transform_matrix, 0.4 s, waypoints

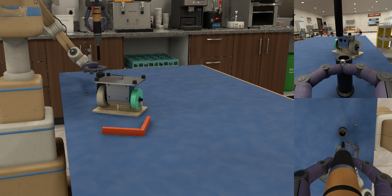R 353 -18 1048, 1 0 -100, -99 12 -1, 30, tips 0 -23 146, 0 23 146. L 348 -11 857, 17 -99 0, -99 -17 -1, 0, tips 0 7 130, 0 -6 131. Base. Camera 149 -1477 1139, 27 92 -27, 96 -29 0
right matrix: -0.122 -0.992 0.006 0.353 -0.992 0.122 0.001 -0.018 -0.002 -0.006 -1.000 1.048; gripper: 0.030; thumb: 0.000 -0.023 0.146; index: 0.000 0.023 0.146
left matrix: -0.006 -0.986 0.168 0.348 -0.003 -0.168 -0.986 -0.011 1.000 -0.007 -0.002 0.857; gripper: 0.000; thumb: 0.000 0.007 0.130; index: 0.000 -0.006 0.131
base: 0.000 0.000 0.000

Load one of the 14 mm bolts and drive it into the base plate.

right matrix: -0.123 -0.992 0.006 0.353 -0.992 0.123 0.003 -0.019 -0.004 -0.006 -1.000 1.049; gripper: 0.015; thumb: 0.000 0.002 0.135; index: 0.000 -0.012 0.129
left matrix: -0.006 -0.986 0.169 0.349 -0.003 -0.169 -0.986 -0.024 1.000 -0.006 -0.002 0.854; thumb: 0.000 0.002 0.128; index: 0.000 0.005 0.122
